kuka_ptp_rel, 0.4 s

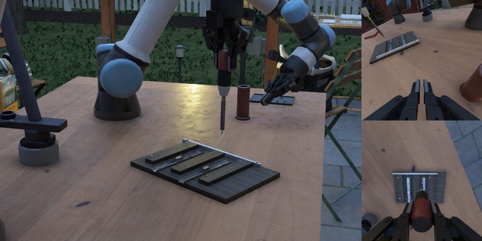R joints 38 18 80 98 90 -22, 464 69 1034, 0 1 -100, 87 -49 -1, 31. L joints -25 31 92 71 70 -2, 540 407 853, -53 -63 -57, -63 74 -24, 7. Camera 687 -1263 1324, -23 92 -31, 97 24 0

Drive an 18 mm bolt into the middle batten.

R: PTP_REL {A1 -5.66, A2 -8.25, A3 13.06, A4 4.81, A5 0.02, A6 -5.65}
R: GRIP(10.0)
L: PTP_REL {A1 -5.02, A2 -4.57, A3 2.86, A4 14.68, A5 8.35, A6 -9.90}
L: GRIP(8.3)
